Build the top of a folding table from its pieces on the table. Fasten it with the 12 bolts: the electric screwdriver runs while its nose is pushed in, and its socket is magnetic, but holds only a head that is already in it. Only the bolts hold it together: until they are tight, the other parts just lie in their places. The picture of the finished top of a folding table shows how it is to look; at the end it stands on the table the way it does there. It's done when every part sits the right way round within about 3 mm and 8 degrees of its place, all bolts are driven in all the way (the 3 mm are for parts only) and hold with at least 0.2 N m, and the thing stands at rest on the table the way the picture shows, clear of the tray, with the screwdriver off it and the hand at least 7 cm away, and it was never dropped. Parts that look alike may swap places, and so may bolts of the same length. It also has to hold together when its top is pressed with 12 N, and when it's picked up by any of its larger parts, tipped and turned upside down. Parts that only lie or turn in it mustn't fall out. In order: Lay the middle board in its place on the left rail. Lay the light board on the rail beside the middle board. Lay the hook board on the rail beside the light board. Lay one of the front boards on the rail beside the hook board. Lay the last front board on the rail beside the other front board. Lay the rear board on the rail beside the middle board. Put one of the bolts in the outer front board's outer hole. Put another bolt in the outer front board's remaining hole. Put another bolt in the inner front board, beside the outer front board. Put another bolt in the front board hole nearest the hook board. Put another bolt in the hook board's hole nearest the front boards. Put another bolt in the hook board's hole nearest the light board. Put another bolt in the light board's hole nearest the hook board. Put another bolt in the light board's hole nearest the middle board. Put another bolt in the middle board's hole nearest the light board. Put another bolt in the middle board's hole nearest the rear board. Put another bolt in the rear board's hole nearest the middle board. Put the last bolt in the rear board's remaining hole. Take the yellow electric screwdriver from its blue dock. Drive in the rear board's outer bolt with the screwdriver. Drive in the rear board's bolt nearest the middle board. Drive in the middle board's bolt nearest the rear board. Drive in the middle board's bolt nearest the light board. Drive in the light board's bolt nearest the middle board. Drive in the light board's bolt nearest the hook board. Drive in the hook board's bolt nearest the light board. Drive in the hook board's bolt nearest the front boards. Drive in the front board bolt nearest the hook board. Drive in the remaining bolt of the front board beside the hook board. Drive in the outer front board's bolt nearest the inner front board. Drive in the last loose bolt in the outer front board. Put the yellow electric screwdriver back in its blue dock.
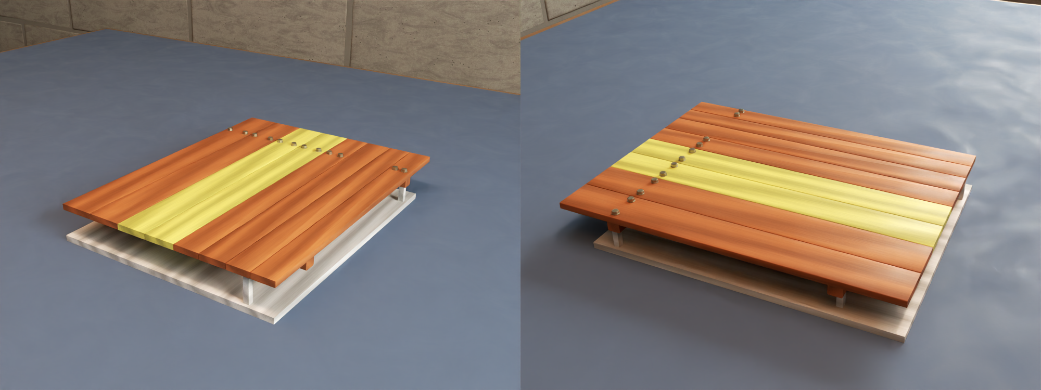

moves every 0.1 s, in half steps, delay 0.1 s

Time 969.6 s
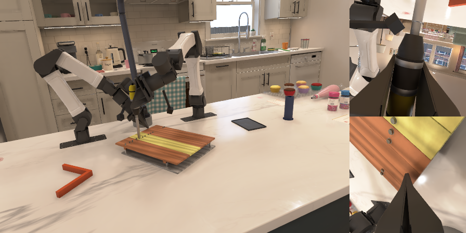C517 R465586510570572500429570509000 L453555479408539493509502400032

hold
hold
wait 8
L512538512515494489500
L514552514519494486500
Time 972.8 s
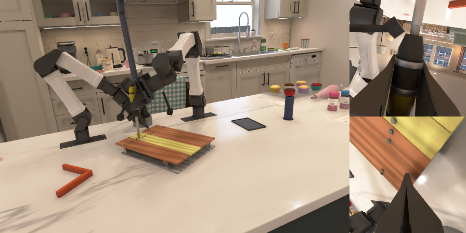C517 R465586510570572500429570509000 L452557479409540493508502400032

hold
hold
hold
hold
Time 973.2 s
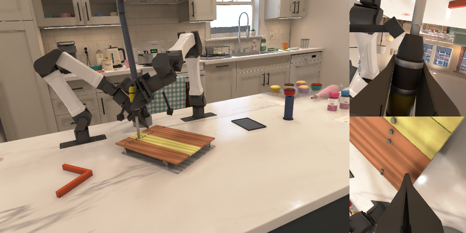C517 R465586510570572500429570509000 L452557479409540493509502400032

L532606526
L532608526
hold
L532608528
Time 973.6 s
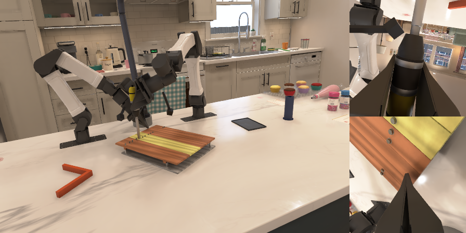C517 R465586510570572500429570509000 L452557479409540493509502400032

hold
hold
hold
hold
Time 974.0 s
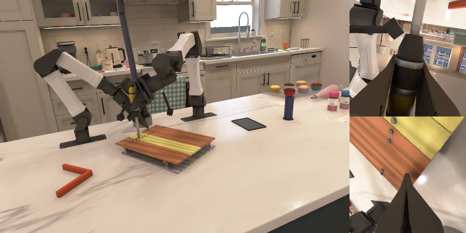C517 R465586510570572500429570509000 L452557479409540493509502400032

L532608528
hold
L534608527
hold
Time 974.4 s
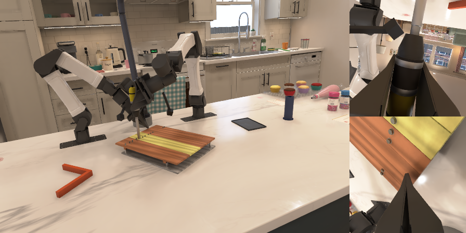C517 R465586510570572500429570509000 L452557479409540493508502400032

L533608529
hold
hold
hold
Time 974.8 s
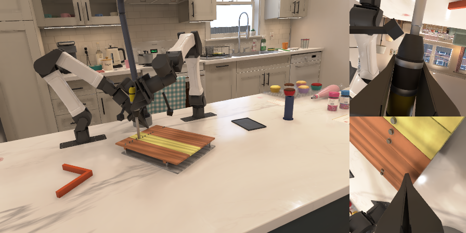C517 R465586510570572500429570509000 L452558479409540493509502400032

L533608529
hold
hold
hold
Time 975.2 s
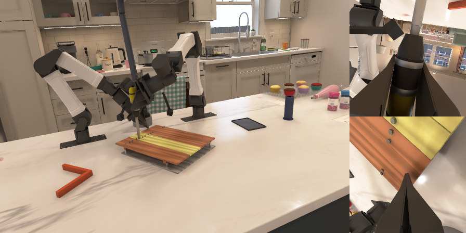C517 R465586510570572500429570509000 L452558479409540493509502400032

hold
hold
hold
hold
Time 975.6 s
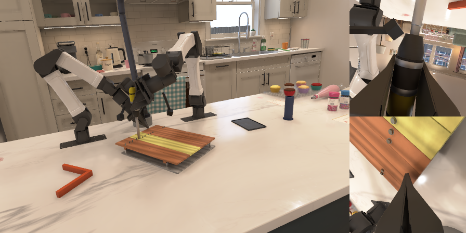C517 R465586510570572500429570509000 L452558479409540493509502400032

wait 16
L532604528536490472500
L532596526533490473500
L533584520530490476500
L525570519524492480500
L520554515520494484500
L518540510514494486500
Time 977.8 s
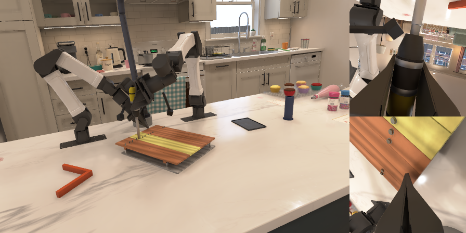C517 R465586510570572500429570509000 L452557479408540493508502400032

L510526506510496491500
L508510501504496495500
L503494499499498497500
L499480497493500501500
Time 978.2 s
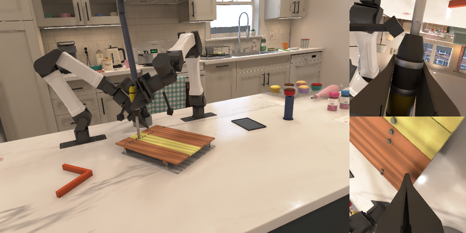C517 R465586510570572500429570509000 L452556479408539493508502400032

L497462492489502506500
L495446491483504510500
L490432494479506513500
L486418492474508515500
L483410493471508518500
L487406490471508518500
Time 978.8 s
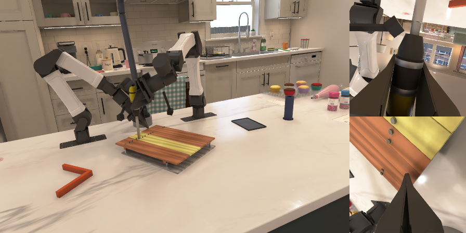C517 R465586510570572500429570509000 L452555479408538493508501400032

L489414491
L488434497479508515500
hold
hold
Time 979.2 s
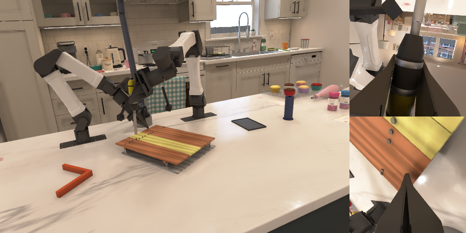C517 R465586510570572500429570509000 L451549477406534492507495400032

hold
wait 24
L494462500488504508500
L490466498491504505500
L490470494497502503500
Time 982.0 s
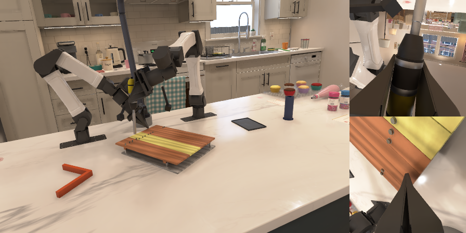C517 R465586510570572500429570509000 L451548478406533492506494400032

L488474488499502502500
L488482486499502502500
L489486489498500504500
L489486491496502505500
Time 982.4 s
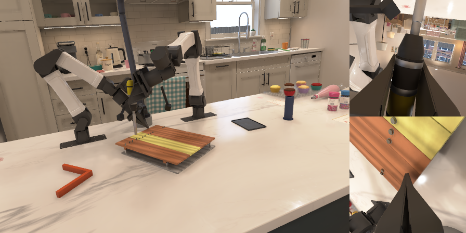C517 R465586510570572500429570509000 L450550476407537493507500400032

L490482494
L490482494
hold
hold
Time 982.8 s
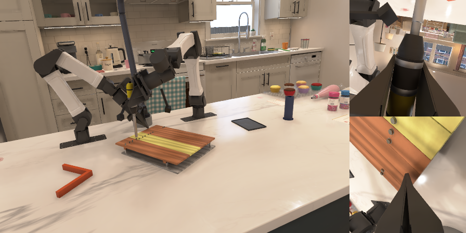C517 R465586510570572500429570509000 L450552476408538493508502400032

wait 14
L490474498
L490472498
L490470498488504508500
L489472500
L490474502491504507500
L490478502493502506500
